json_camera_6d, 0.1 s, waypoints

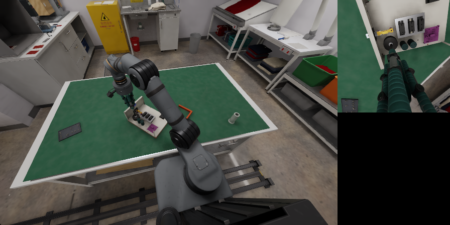R -259 -51 782, 2 61 79, 100 2 -4, 30. Base. Camera 770, 0 -60 -80
{"arm": {"position": [-0.259, -0.051, 0.782], "rotation": [0.037, -0.792, 0.610, 0.999, 0.019, -0.035], "gripper": 0.030}, "base": [0.000, 0.000, 0.000]}

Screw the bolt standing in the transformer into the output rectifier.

{"arm": {"position": [-0.260, -0.051, 0.782], "rotation": [0.036, -0.792, 0.609, 0.999, 0.020, -0.034], "gripper": 0.001}, "base": [0.000, 0.000, 0.000]}
